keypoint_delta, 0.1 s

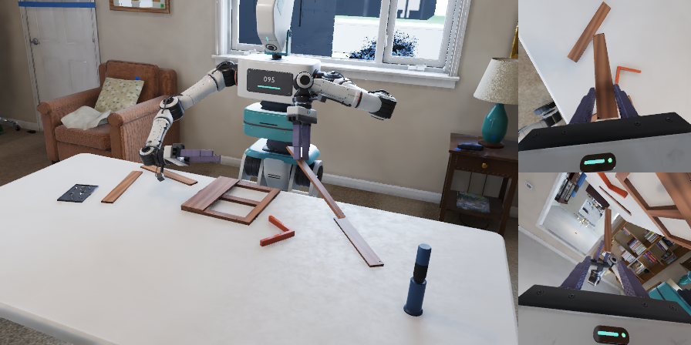R -146 577 1581, 96 -12 -25, 27 53 80, 66. L 162 544 1511, 1 93 -37, -60 -30 -75, 44. Base. Camera 767, 1 37 93, 100 -3 0

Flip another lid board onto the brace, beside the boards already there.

R503503502491486494500481494 L469486519480501515461499496
